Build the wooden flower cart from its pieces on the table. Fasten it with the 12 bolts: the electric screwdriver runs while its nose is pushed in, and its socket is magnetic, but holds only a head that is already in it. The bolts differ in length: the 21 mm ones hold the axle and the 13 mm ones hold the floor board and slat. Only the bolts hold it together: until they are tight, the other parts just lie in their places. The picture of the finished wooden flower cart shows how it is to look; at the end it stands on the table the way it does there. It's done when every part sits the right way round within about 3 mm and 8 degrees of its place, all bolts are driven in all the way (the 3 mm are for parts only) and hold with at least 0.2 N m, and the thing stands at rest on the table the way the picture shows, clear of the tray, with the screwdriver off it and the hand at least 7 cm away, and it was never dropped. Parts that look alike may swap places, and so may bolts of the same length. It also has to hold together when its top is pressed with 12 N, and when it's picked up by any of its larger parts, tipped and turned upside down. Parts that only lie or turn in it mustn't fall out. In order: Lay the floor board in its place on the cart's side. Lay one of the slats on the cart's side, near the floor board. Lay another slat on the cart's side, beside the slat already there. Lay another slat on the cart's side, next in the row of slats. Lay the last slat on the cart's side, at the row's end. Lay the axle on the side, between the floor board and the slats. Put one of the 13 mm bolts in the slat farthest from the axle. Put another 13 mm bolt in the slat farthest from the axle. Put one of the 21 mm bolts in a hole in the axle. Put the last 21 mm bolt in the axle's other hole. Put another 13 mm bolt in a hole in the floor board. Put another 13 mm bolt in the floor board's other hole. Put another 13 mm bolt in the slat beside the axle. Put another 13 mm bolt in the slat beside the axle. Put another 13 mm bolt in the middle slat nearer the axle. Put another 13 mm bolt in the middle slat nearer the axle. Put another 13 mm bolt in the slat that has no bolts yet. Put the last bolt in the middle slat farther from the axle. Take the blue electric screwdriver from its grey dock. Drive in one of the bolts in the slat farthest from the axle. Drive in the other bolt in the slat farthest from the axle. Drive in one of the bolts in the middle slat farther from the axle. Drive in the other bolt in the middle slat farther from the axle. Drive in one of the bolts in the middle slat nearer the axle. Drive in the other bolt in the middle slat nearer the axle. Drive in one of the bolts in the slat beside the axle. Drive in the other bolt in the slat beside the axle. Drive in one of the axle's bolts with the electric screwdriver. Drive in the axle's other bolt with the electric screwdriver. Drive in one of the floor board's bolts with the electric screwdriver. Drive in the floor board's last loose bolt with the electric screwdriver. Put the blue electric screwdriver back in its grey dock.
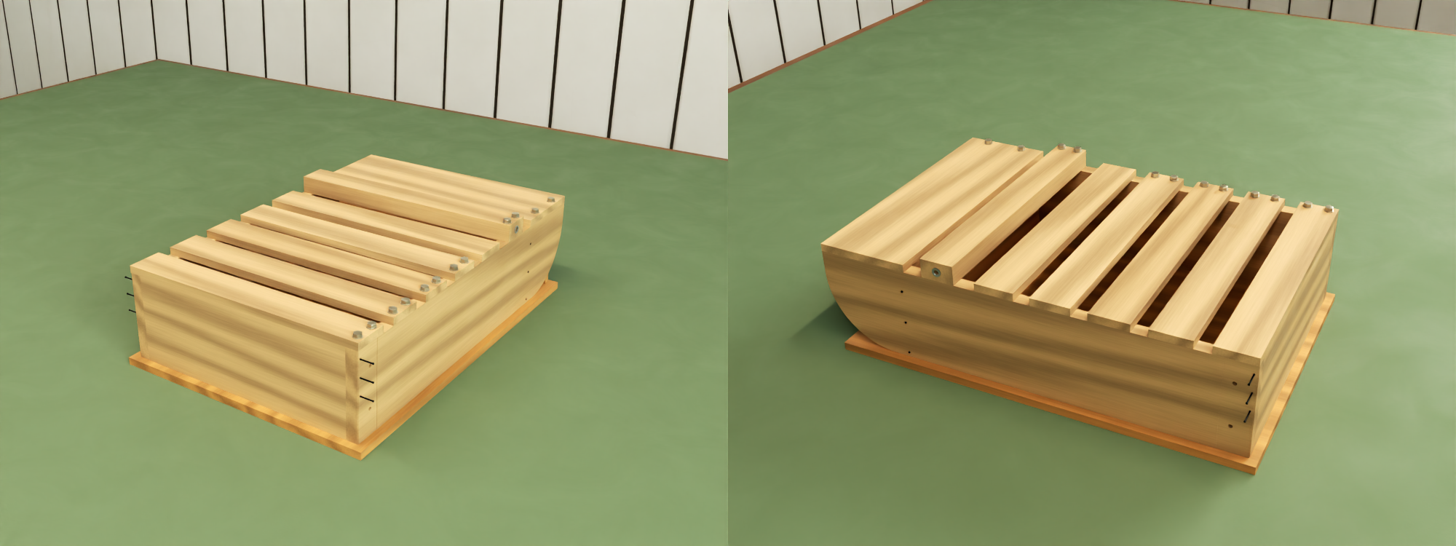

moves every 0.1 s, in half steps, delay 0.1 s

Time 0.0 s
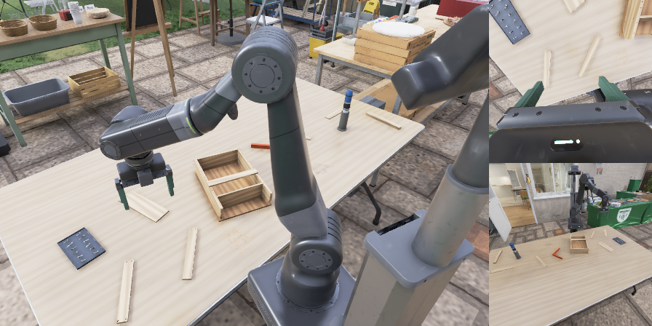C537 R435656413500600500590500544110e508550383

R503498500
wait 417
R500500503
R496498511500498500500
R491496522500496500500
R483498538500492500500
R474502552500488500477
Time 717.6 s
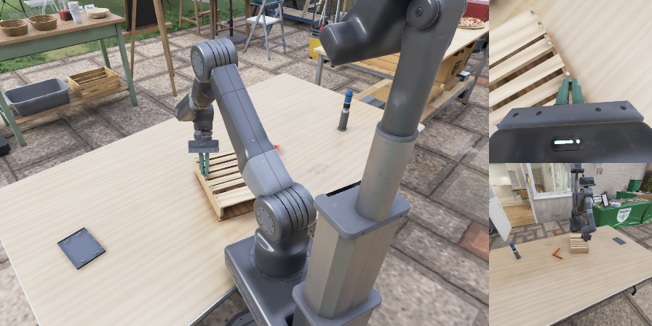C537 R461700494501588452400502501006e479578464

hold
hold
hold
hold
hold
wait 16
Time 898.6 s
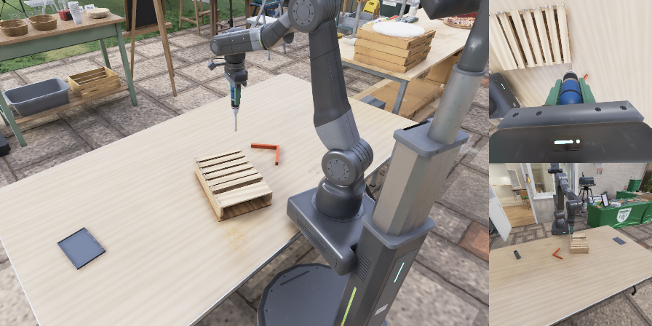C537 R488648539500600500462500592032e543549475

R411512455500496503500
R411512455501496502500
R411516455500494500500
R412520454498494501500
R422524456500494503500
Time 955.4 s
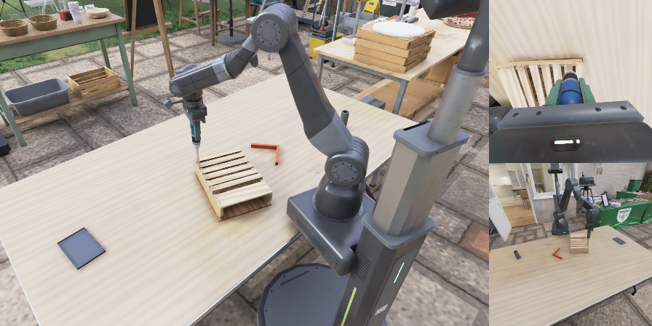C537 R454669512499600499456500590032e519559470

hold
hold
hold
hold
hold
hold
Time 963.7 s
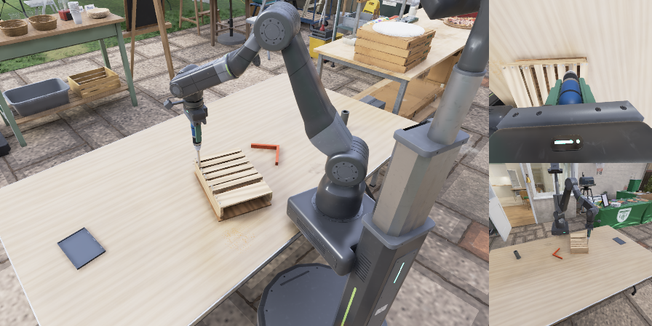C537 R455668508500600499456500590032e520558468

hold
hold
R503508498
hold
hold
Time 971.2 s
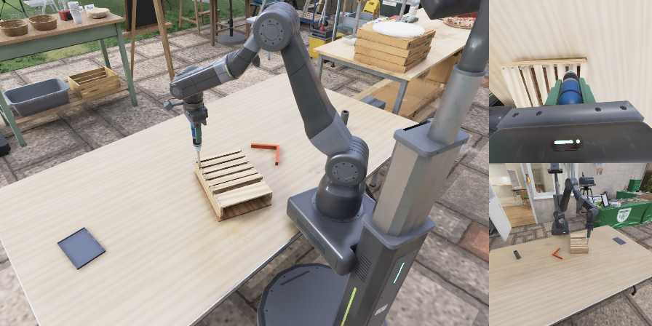C537 R455669508500600500456500590032e520558468

hold
hold
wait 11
R502504499
R503500500
R503492500
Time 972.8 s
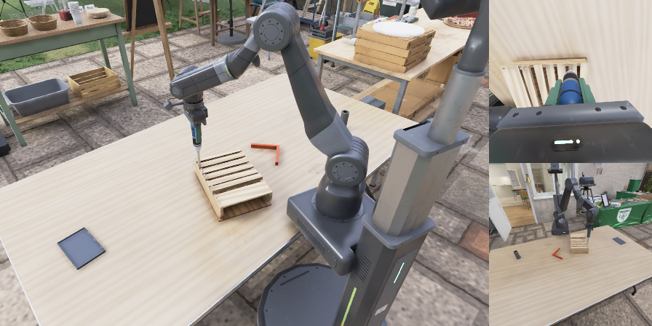C537 R455669508500600499456500590032e520558468

R502484499
R504480492
R505476484
R511484474
R513496470
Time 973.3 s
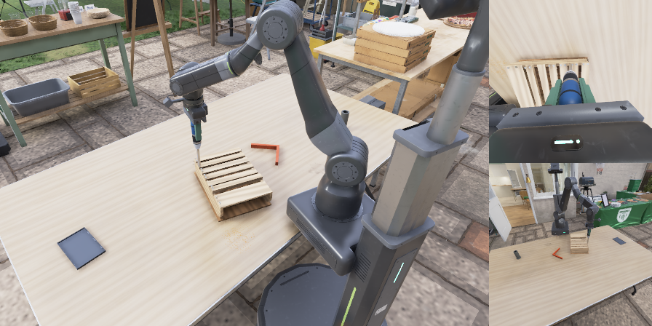C537 R456665505499600499456500590032e523556466

R512500479
R507502490
R505504496
R504506499
R504504499
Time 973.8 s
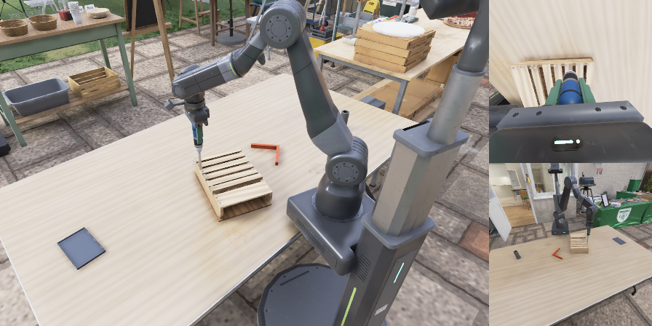C537 R457666502499600499456500590032e524555464

R504504499
hold
R502504499
hold
hold
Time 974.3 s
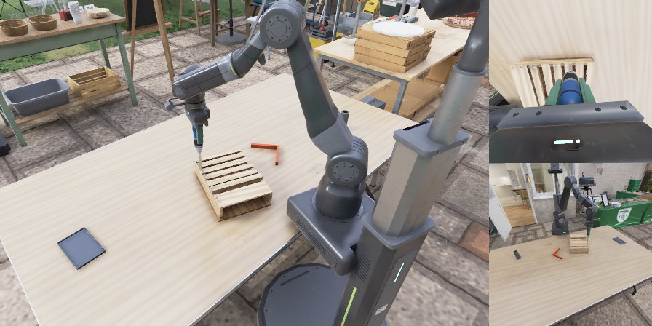C537 R457667502499600499456500590032e523555464

hold
hold
hold
hold
hold
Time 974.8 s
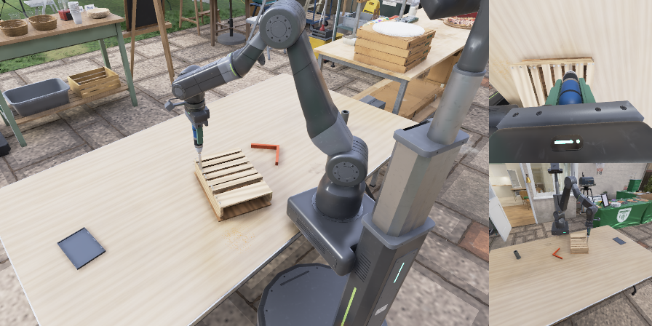C537 R457667502499600499456500590032e523555464

hold
hold
hold
hold
hold
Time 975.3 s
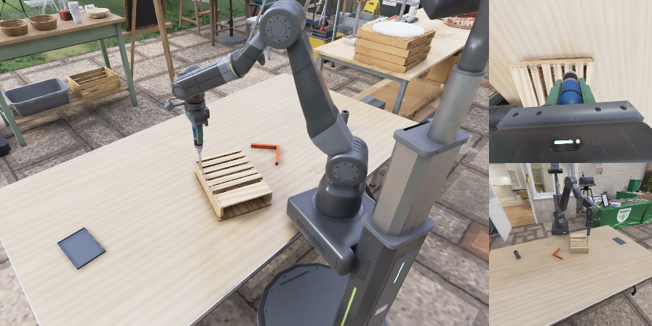C537 R457667502499600499456500590032e523555464

hold
hold
hold
hold
hold
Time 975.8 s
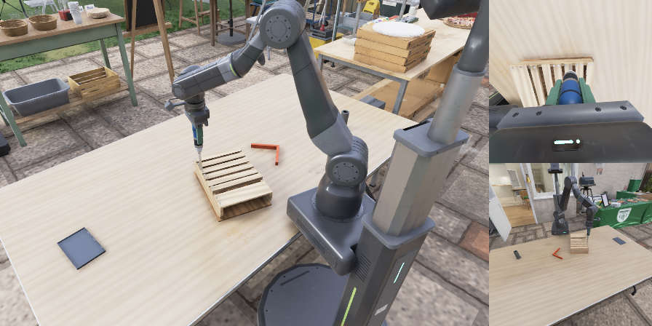C537 R457667502499600499456500590032e523555464

hold
hold
hold
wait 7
R504504499
R504506499
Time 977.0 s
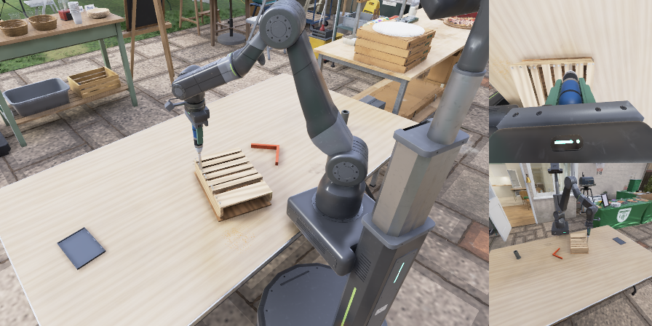C537 R457667502499600499456500590032e523555464

R504506499
R504506499
hold
hold
R502508496
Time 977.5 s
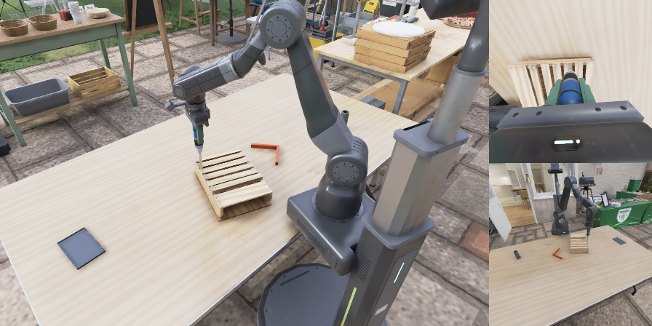C537 R458667503499600500456499590032e523555464

hold
hold
hold
R502506499
hold
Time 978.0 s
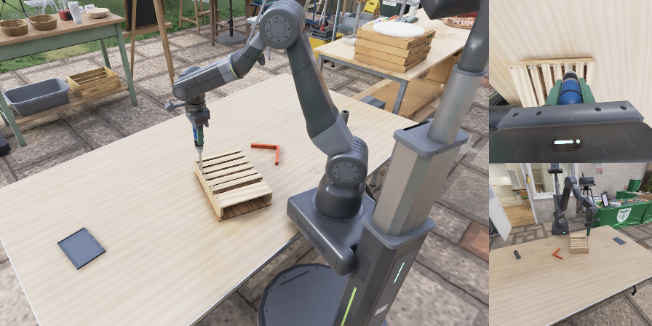C537 R457668502499600500456500590032e523555464

hold
R502506499
hold
hold
R502506499
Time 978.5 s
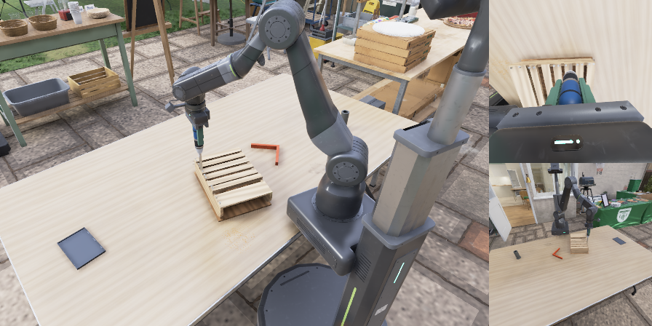C537 R457668502500600500456500590032e523556465

R502508499
hold
hold
hold
hold
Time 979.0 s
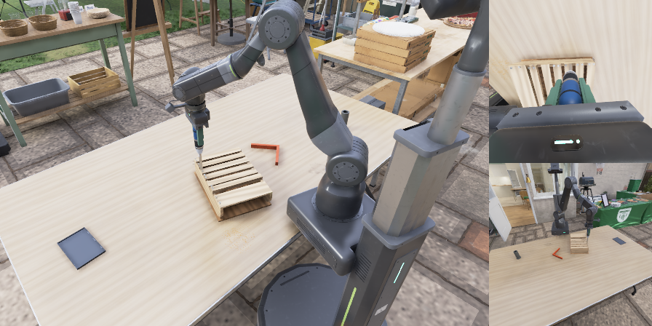C537 R457668502500600500456500590032e523556465

R502508499
hold
hold
hold
hold
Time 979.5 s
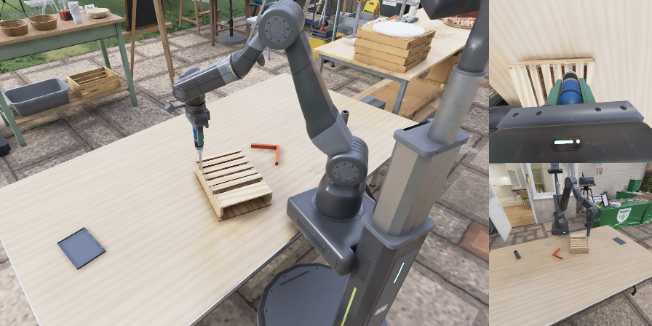C537 R457668502500600500456500590032e522556465

hold
R502508499
hold
hold
hold
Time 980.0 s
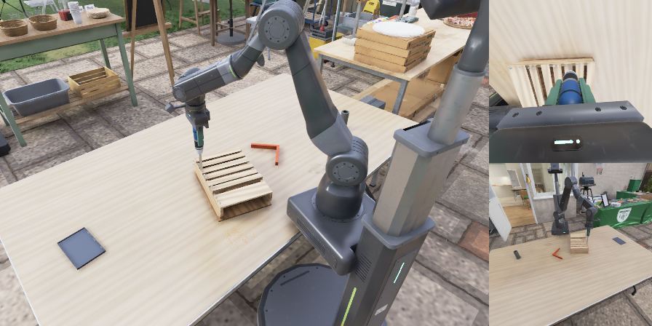C537 R457669502500600500456500590032e522556465

hold
hold
R502508499
hold
hold
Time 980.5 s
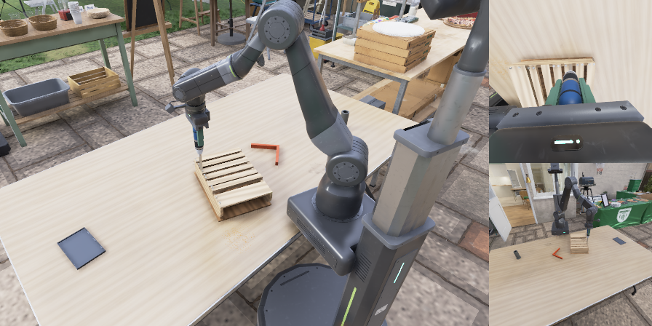C537 R457669502500600500456500590032e522556465

hold
hold
hold
R502508499
hold
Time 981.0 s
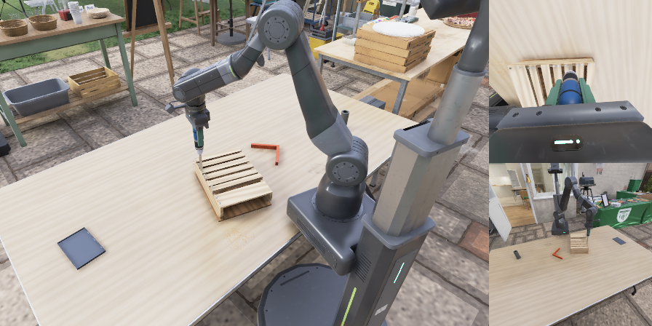C537 R457669502500600500456500590032e522556465

hold
hold
hold
hold
R502508499
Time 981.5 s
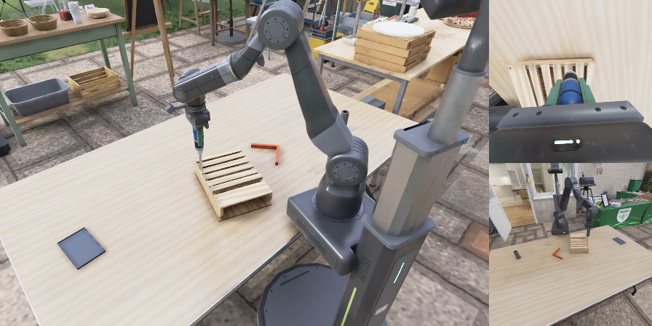C537 R457669502500600500455500589032e522556465

hold
hold
hold
hold
hold
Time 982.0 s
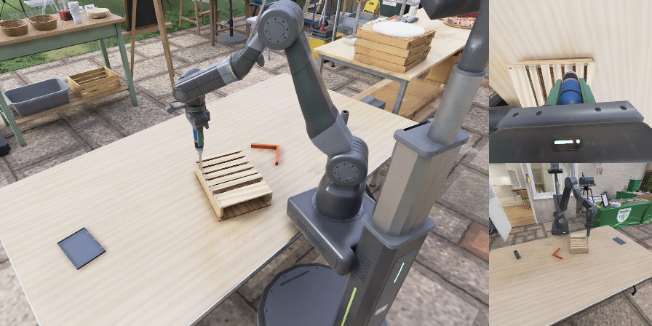C537 R457669502500600500456500590032e522556465

hold
hold
hold
hold
hold
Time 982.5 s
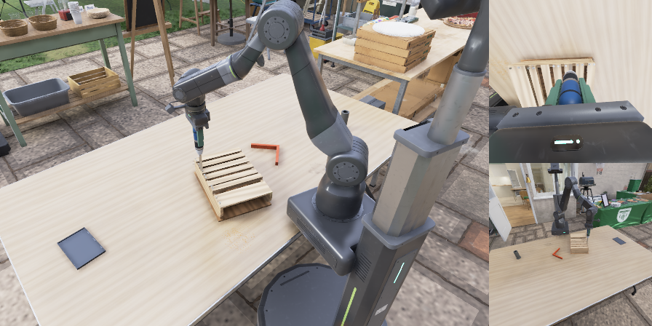C537 R457669502500600500456500590032e522556465

hold
hold
hold
hold
hold
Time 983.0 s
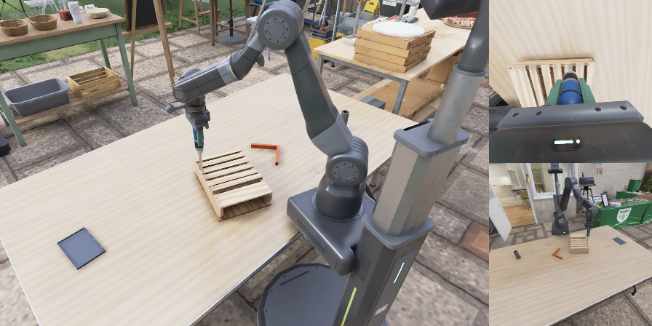C537 R457669502500600500456500590032e522556465

hold
hold
hold
hold
hold
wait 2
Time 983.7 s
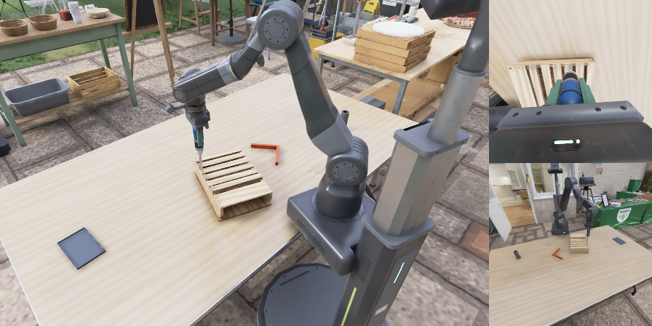C537 R457669502500600500456500590032e522556465

hold
hold
hold
hold
hold
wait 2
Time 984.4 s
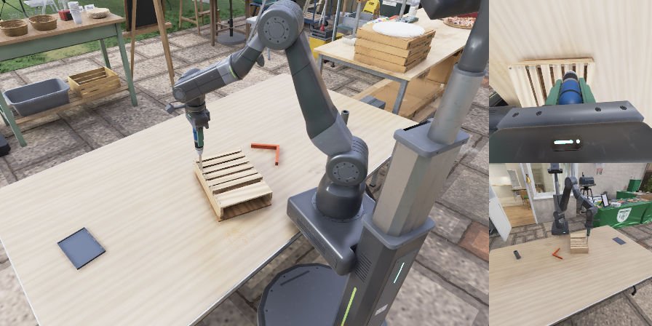C537 R457669502500600500456500590032e522556465

hold
hold
hold
hold
hold
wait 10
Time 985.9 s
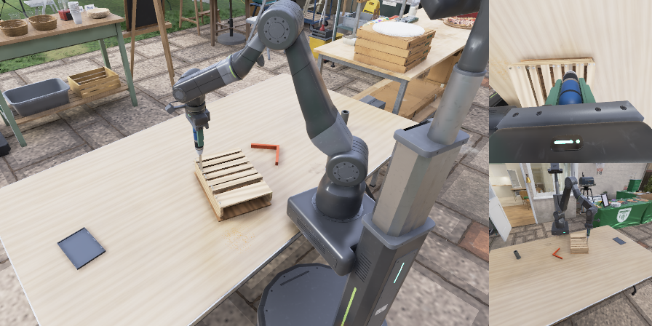C537 R457669502500600500456500590032e522556465

hold
hold
hold
hold
hold
hold
